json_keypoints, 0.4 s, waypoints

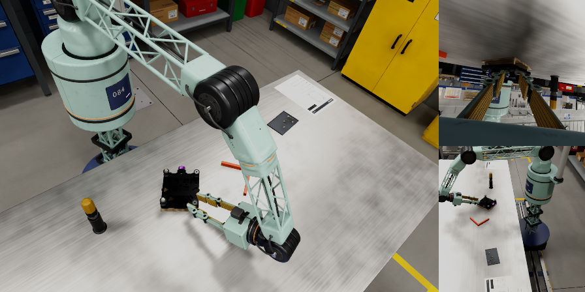R 629 -176 62, -92 10 -37, -10 -99 0, 44. Base. Camera 876 -629 1011, -26 59 -76, 86 50 9
{"arm": {"points": [739.7, -187.5, 106.8, 632.1, -144.3, 62.4, 625.6, -207.8, 62.2]}, "base": [0.0, 0.0, 0.000]}

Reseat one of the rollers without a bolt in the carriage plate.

{"arm": {"points": [739.6, -188.3, 102.8, 632.1, -145.1, 58.2, 625.6, -208.6, 58.0]}, "base": [0.1, 0.0, 0.000]}
